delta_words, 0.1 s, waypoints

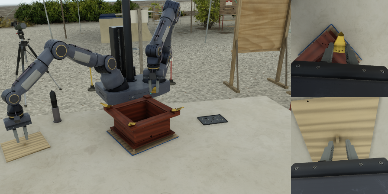R -634 617 1039, 0 100 0, -80 0 -60, 29. L 33 473 1286, 0 100 0, 98 0 -20, 28. Base. Camera 659, -1 37 93, 100 3 0

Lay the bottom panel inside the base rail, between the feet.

R right 1 cw 1 open 3 L away 1 tipaway 0 close 28 B500500500
